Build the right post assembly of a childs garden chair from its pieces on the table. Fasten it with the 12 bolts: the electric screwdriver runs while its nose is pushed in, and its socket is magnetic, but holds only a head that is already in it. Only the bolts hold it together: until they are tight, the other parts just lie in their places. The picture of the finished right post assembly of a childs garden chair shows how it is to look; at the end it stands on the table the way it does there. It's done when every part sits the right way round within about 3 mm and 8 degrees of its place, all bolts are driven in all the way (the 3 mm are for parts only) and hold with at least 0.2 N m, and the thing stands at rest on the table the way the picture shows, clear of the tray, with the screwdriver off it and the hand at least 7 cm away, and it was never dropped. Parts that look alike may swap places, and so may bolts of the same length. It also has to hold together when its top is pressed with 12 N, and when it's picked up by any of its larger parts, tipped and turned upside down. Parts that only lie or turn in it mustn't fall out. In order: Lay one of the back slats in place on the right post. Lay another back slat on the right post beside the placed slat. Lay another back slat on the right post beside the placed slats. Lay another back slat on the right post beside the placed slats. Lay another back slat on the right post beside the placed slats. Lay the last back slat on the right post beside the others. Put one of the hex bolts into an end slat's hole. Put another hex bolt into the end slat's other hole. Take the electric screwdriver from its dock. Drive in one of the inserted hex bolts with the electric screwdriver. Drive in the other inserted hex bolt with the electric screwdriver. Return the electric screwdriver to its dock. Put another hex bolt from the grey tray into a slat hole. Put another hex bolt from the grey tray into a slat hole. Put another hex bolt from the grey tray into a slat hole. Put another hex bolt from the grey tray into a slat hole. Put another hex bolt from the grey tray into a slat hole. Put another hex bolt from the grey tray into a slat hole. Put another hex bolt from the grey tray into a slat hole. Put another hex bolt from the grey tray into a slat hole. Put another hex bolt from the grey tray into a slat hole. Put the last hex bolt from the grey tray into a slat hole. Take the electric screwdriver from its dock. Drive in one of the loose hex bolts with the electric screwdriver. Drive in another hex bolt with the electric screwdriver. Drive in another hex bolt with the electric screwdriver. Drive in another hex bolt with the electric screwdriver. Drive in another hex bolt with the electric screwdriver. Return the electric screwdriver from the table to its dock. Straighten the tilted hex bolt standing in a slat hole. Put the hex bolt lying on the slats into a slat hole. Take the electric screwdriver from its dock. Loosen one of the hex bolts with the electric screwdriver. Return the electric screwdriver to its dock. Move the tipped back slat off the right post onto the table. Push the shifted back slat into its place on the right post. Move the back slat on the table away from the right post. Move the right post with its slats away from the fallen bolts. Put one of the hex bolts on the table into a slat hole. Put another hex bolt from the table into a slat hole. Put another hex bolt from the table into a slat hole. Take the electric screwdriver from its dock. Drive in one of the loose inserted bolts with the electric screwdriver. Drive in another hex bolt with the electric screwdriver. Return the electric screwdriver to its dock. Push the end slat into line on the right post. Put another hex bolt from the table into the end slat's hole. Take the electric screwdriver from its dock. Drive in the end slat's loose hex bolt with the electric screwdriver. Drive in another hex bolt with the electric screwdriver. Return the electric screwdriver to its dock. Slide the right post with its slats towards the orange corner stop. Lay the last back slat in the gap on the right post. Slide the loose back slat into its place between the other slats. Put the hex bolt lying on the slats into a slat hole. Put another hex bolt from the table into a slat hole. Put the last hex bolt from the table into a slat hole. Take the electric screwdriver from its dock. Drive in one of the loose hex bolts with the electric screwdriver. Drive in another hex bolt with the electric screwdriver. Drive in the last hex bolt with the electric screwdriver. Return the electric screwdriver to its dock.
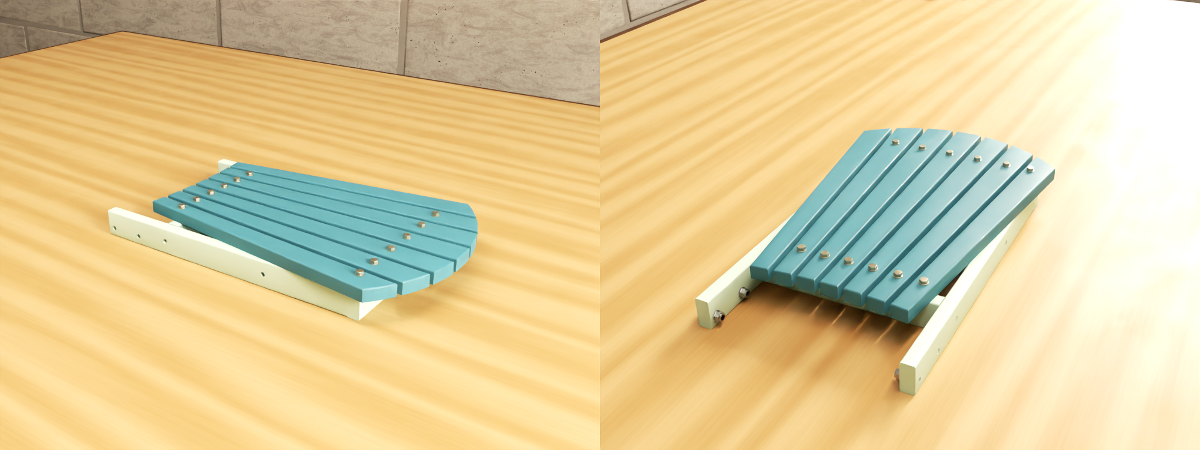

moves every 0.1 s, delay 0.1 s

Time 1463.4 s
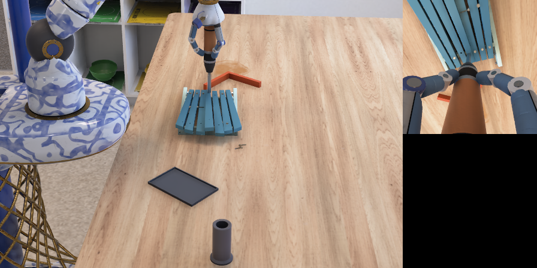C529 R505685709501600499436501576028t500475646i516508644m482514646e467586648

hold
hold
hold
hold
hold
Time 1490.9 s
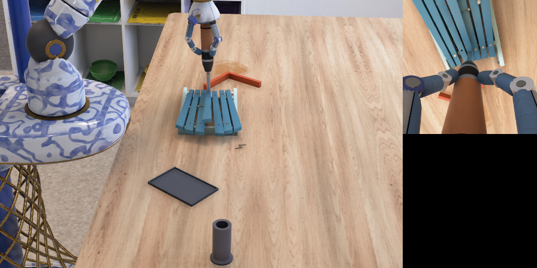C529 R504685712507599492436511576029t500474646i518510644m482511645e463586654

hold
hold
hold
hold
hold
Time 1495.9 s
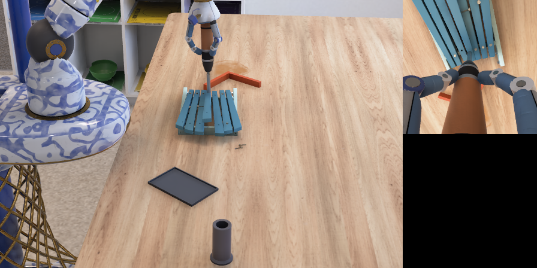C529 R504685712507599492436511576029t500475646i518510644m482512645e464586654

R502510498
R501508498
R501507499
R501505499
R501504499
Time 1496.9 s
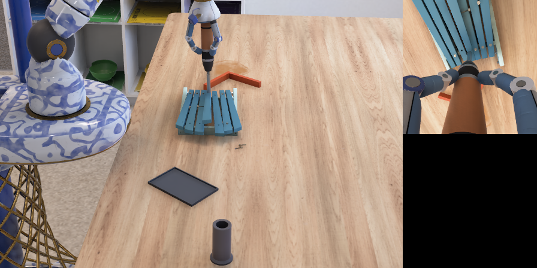C529 R504685712507599492436510576029t500475646i518510644m482512645e463585654

hold
hold
hold
hold
hold
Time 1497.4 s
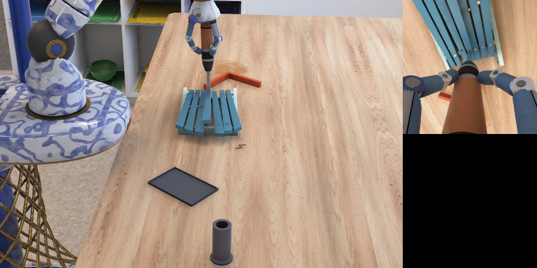C529 R504684712507599492436510576029t500475646i518510644m483512645e463585654

hold
hold
hold
Ri478488486
hold
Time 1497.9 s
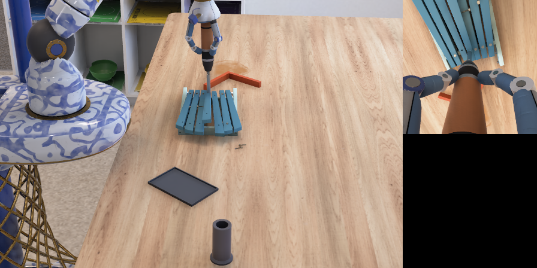C529 R504684712507599492436510576029t500475646i518510644m483513645e463585654

hold
hold
hold
hold
Rm521484486
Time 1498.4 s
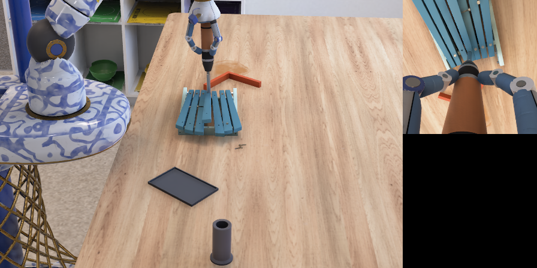C529 R504684712507599492436510576029t500475646i518510644m483513645e463585654

hold
hold
hold
hold
hold
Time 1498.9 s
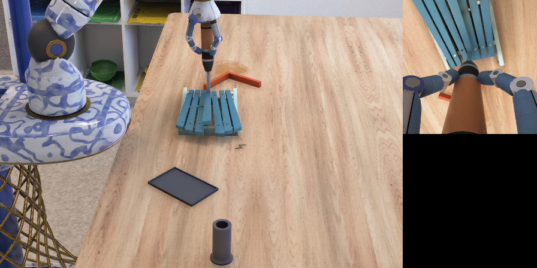C529 R504684712506599492436510576029t500475646i518510644m483513645e463585654

hold
hold
hold
hold
hold
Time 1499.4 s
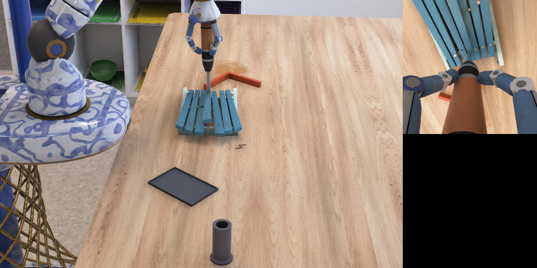C529 R504684712506599492436510576029t500475646i518511644m483513645e463585654

hold
hold
hold
hold
Rm520484486
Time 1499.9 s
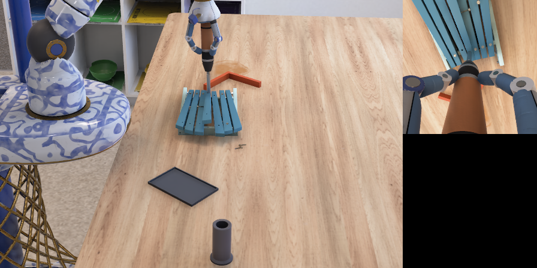C529 R504684712506599492436510576029t500475646i518511644m483513645e463585654

hold
Ri479487487
hold
hold
hold
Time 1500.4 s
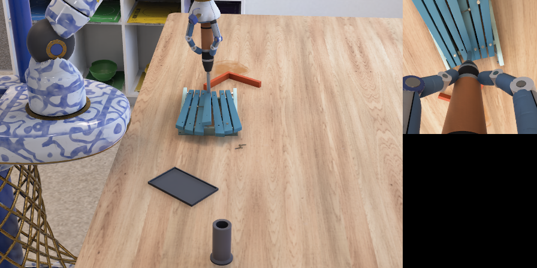C529 R504684712506599492436510576029t500475646i518511644m483513645e463585654

hold
hold
hold
hold
hold
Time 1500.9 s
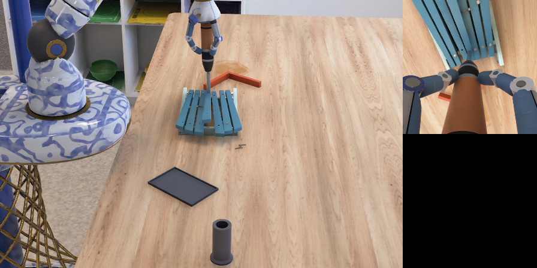C529 R504684712506599492436510576029t500475646i518510644m483512645e463585654

hold
R501502500
Rm520483486
hold
hold
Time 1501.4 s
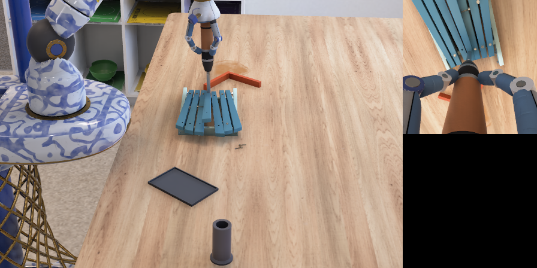C529 R504684712507599492436510576029t500475646i518511644m483512645e463585654

hold
hold
Ri480486487
R501501499
R501500499
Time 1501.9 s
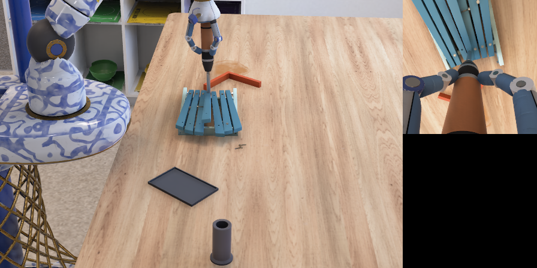C529 R504684712506599492436510576029t500474646i517510644m483512645e463585654

R501500500t500522490
R501500500
R501498500
R501497500
R501498500
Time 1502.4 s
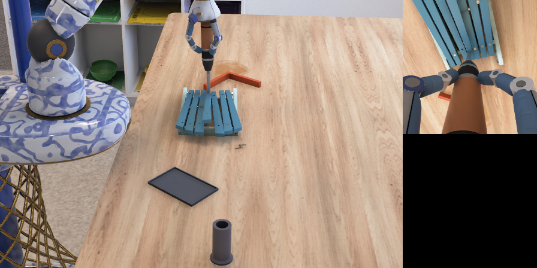C529 R504683712506600492436510576029t500474646i518510644m483512645e463585654

R500497500
R500496501
hold
hold
Rm520483486
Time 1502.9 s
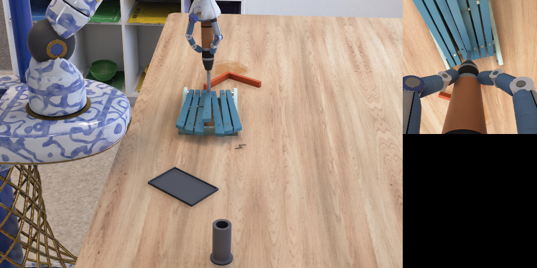C529 R504683712506600493436510576029t500474646i517510644m483512645e463585654

hold
hold
hold
hold
hold
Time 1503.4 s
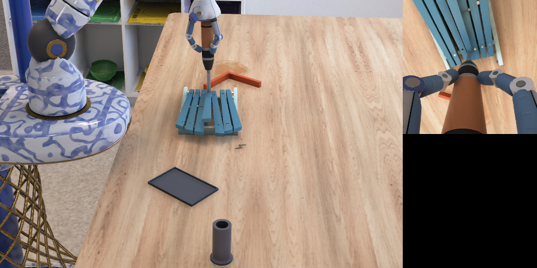C529 R504683712506600493436509576029t500474646i517510644m483512645e463585653

hold
hold
hold
hold
hold
